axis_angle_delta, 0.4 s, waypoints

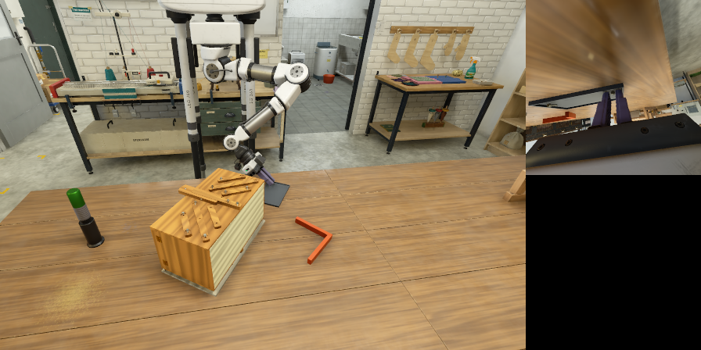R 590 179 778, 34 66 -66, -89 46 0, 10. Base. Camera 1471 -6 1380, -83 14 -54, 16 99 2

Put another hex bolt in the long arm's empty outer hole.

position: 0.0 0.0 -0.2; rotation: -0.02 1.00 0.01 0.5; gripper: 0.0
base: 0.0 0.0 0.0
